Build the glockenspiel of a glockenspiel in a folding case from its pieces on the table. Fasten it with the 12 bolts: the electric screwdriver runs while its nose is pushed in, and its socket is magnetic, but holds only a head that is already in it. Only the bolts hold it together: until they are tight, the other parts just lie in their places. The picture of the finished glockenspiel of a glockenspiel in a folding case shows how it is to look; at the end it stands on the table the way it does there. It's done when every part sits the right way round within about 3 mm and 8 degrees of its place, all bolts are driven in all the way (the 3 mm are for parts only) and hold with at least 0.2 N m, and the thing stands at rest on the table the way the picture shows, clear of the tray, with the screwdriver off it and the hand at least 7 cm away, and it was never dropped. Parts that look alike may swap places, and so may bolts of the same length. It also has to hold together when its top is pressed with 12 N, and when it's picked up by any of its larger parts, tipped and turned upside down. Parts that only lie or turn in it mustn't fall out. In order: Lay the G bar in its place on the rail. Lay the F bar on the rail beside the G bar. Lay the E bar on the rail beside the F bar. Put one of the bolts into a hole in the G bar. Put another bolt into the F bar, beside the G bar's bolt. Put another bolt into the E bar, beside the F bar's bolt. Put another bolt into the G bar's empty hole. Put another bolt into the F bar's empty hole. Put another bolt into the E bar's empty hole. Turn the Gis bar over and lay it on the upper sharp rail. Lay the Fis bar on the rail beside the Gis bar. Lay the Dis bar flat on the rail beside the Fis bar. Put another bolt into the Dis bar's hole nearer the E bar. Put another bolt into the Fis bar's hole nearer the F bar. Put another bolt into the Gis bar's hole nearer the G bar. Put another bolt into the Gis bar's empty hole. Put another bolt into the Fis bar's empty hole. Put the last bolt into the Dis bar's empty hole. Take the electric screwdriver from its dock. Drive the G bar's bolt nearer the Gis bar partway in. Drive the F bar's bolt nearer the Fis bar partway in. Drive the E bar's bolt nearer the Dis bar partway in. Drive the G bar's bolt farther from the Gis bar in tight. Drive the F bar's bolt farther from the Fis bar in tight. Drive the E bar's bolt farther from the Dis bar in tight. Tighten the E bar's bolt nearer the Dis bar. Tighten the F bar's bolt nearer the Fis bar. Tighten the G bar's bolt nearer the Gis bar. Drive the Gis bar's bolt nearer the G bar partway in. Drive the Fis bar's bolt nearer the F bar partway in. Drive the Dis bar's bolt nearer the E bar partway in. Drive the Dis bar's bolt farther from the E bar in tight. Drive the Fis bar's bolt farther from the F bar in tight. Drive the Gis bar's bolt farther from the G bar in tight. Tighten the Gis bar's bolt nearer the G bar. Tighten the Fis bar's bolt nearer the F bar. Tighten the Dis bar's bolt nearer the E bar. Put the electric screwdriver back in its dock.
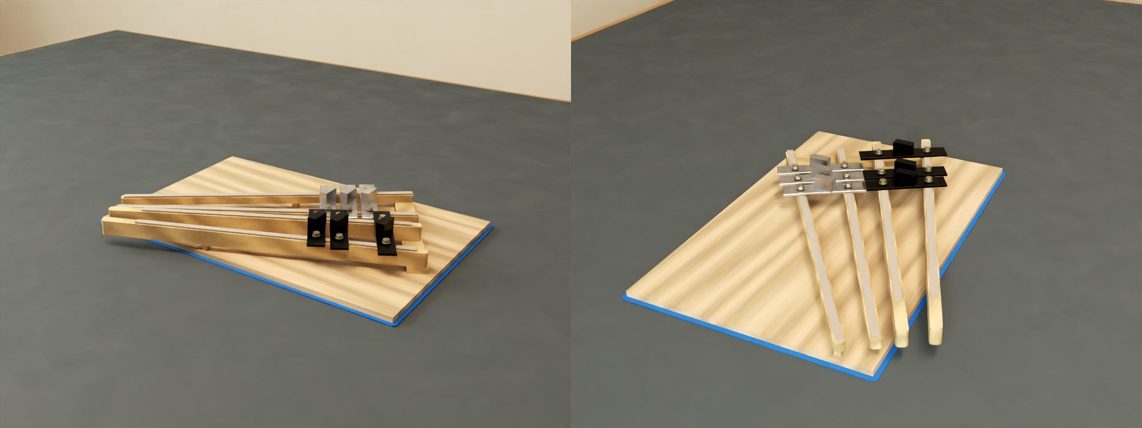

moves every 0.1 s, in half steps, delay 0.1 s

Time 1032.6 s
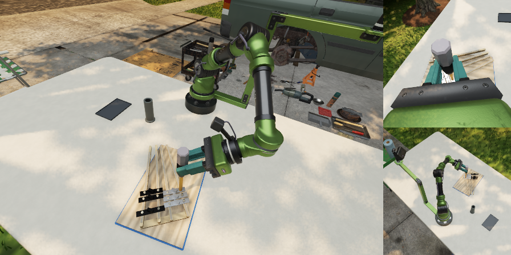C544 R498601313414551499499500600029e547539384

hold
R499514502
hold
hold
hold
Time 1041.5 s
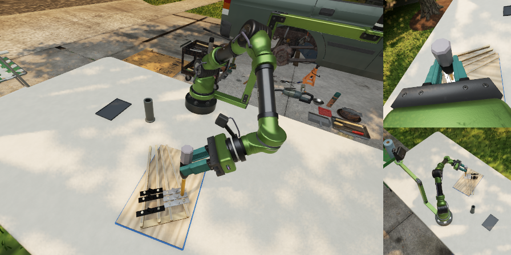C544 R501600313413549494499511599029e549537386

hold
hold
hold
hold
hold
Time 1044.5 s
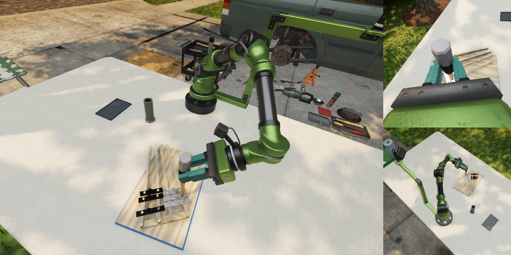C544 R500601309414551500499500600029e547543381

hold
hold
hold
hold
hold
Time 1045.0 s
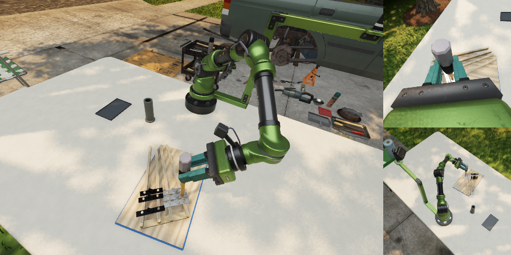C544 R500601309414551500499500600029e548543381

hold
hold
hold
hold
hold
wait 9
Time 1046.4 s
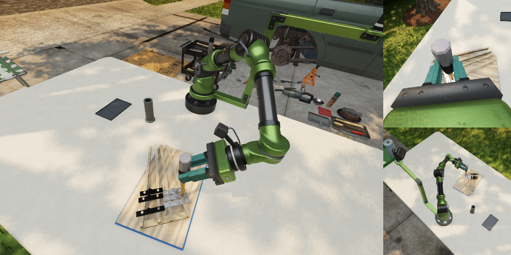C544 R500601309414551500499500600029e548543381

hold
hold
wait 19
R499512502
R499508502
R499500502
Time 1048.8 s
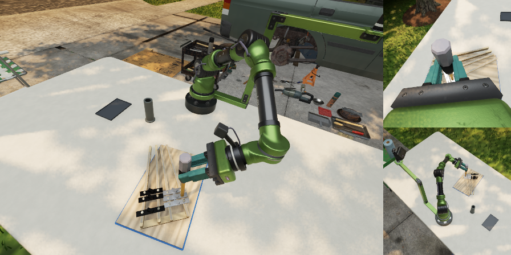C544 R500601309414551500499500600029e548543381

R499488502
R500480497
R507474495496500502500
R509480492493500502500
R510494490493500502500
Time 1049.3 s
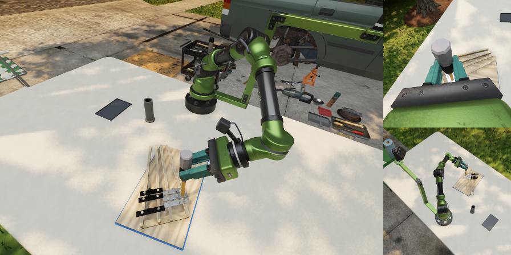C544 R501597308414551499499502600029e547541382

R507502488
R507504495496500502500
R503504500
hold
R500500500
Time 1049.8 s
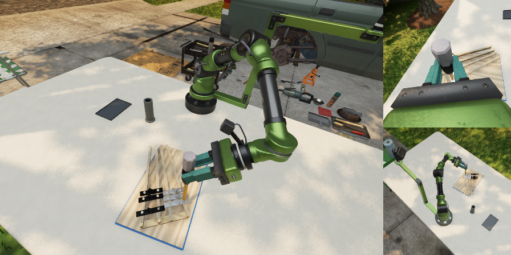C544 R502598306413549497500506600029e549543381

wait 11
R500500500
R500502500
R500504500
R500506500
R502506501
R502508501
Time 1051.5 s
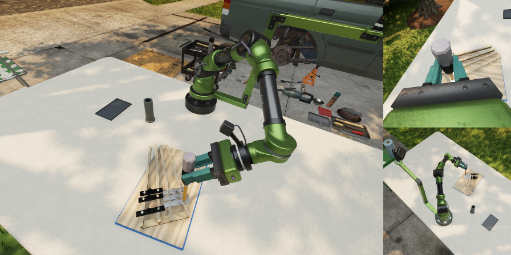C544 R502599307413549497500506600029e549543381

R500508500
R500510500
R500510500
hold
hold
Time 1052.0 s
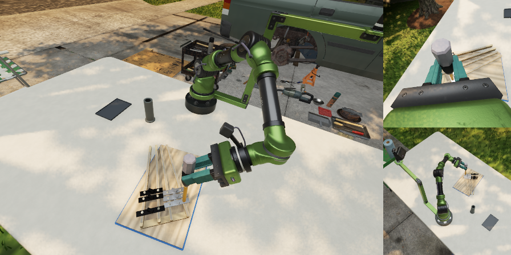C544 R502600306413549497500506600029e549544381

hold
hold
hold
hold
hold
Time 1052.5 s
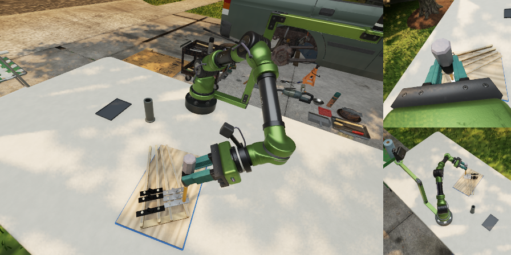C544 R502600306413549497499506600029e549544381

hold
hold
hold
hold
hold
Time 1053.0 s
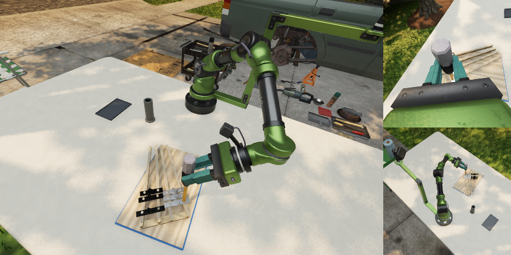C544 R502600306413549497499506600029e549544381

R500508503
R500510497504500498500
R498512493507500498500
R497514495505502497500
R498514496504500498500
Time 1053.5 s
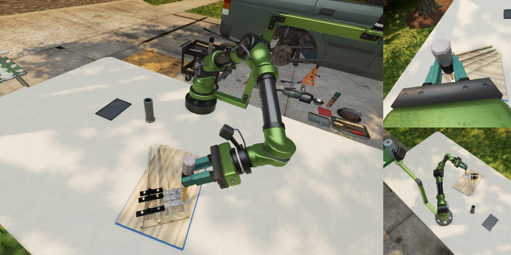C544 R502600305413550498499504600029e549545380

R498514496504500498500
R498514496504500498500
hold
R500516500
hold
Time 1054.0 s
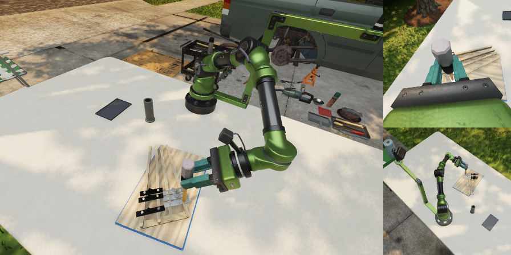C544 R502601304414550500500500600029e548547378

hold
hold
hold
hold
hold
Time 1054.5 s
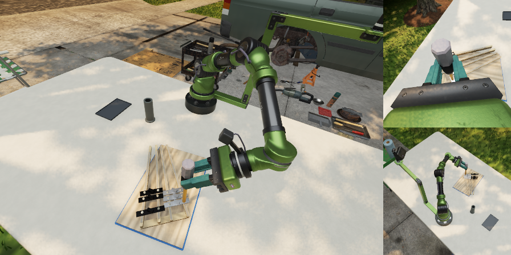C544 R502601304414550500500500600029e548547378

hold
hold
R499516502
hold
hold
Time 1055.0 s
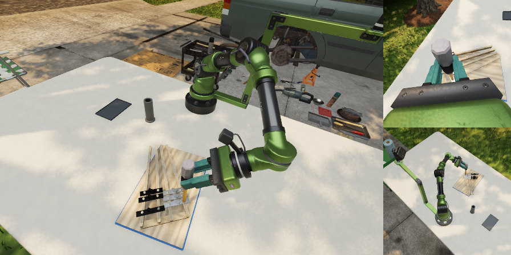C544 R502601304414550500499500600029e548547378

hold
hold
hold
hold
hold
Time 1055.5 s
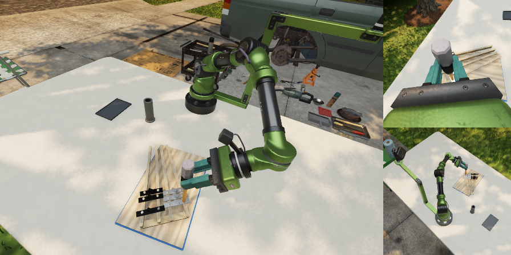C544 R502601304414550499499500600029e548547378

R499516502
hold
hold
hold
hold
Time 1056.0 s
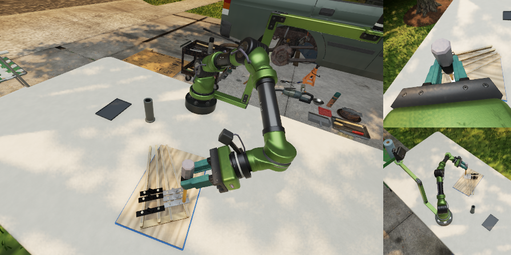C544 R502601304414550500499500600029e548547378

hold
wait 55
R499510502
R499504502
R499492502
R496482499
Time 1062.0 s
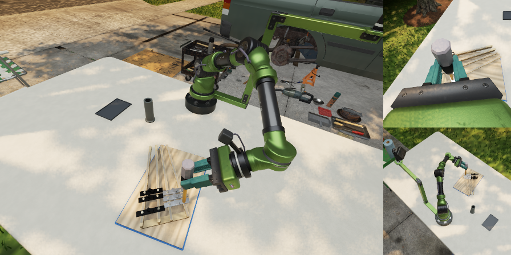C544 R502601304414550499499500600029e548547378

R487476497
R475472493
R465486490
R456496488
R462504490
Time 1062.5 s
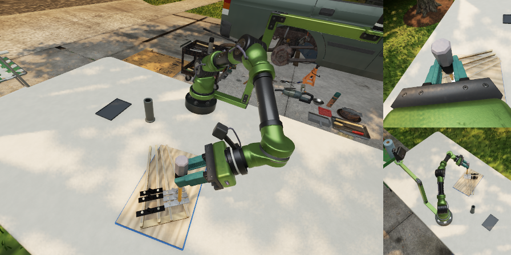C544 R497596303414551500500500600029e545545378

R474508495500500500500
R487510497
R496508499
hold
hold
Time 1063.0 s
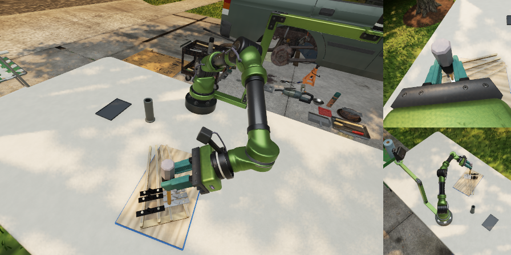C544 R490599302414551500500500600029e542547376

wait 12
R500500500
R500502500
R500504500
R500506500
R500508500
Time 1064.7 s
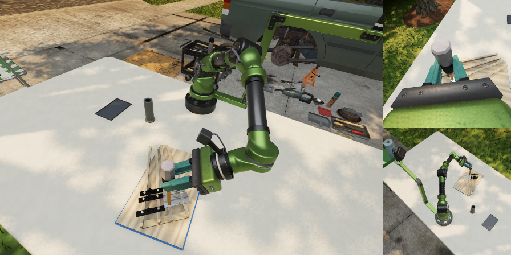C544 R490599302414551500500500600029e542547376

R500508500
R500512500
R500512500
hold
hold
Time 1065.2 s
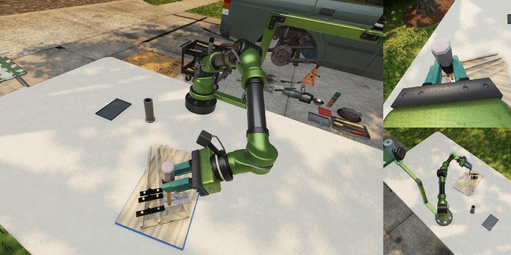C544 R490600301414551500500500600029e542548376

hold
hold
hold
hold
hold
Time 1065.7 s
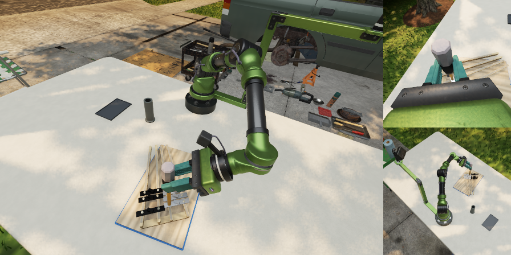C544 R490601301414551500500500600029e542548376

hold
hold
hold
hold
hold
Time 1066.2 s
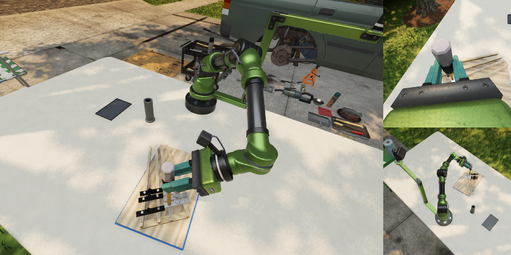C544 R490601301414551500500500600029e542548376

hold
R500510500
R500512500
R500512500
R499512502
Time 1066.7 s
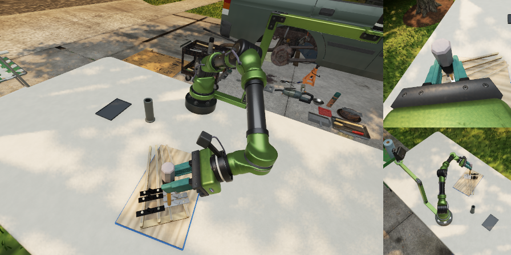C544 R490601301414551500500500600029e542548375

R499514502
hold
R500514500
hold
hold
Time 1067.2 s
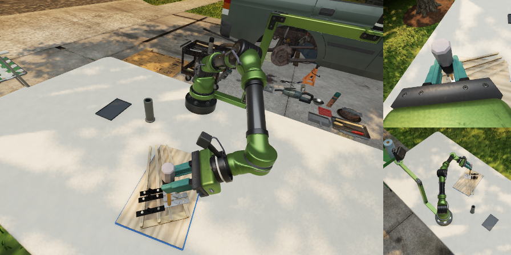C544 R490601301414551500500500600029e542548375

R499514502
hold
hold
R499516502
hold
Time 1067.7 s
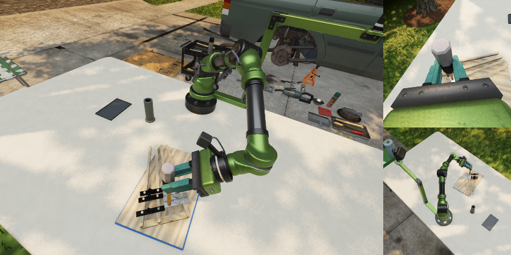C544 R490601301414551500499500600029e542548375

hold
hold
R499514502
hold
hold
hold
hold
hold
Re507508498
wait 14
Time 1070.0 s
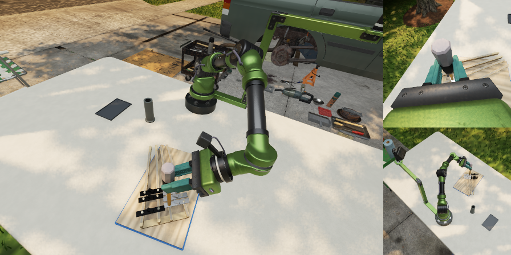C544 R490601301414551500500500600029e543548375

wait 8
R499512502
R499506502
R499494502
R499482502
R498480509
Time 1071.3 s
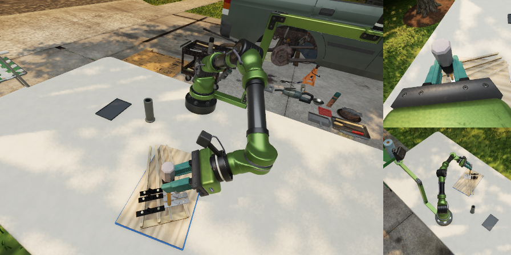C544 R490600302414551500500500600029e543548376

R498472516
R497488520
R495500519
R496506515
R498506506
